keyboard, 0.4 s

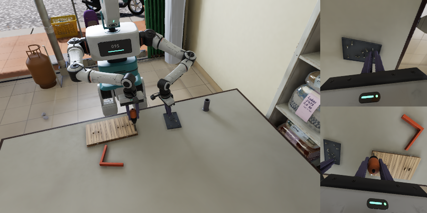R -170 846 867, 0 100 0, -96 0 -29, 38. L 45 970 1029, 14 99 8, -51 0 86, 9. Base. Camera 1761, -1 66 75, 100 2 0

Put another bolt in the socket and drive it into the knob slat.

R> f6 s1 x10 L> f12 i1 l2
